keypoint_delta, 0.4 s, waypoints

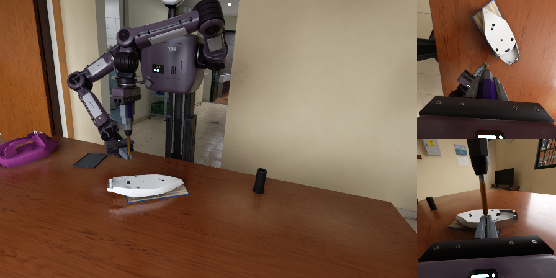R -291 394 861, 62 8 -78, -78 0 -63, 3. L -285 241 854, 0 100 0, -28 0 -96, 29. Base. Camera 493, 3 32 95, 100 -8 0

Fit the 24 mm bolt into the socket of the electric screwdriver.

R500500501503499502496499496 L500505500507501528491501472 B500500500
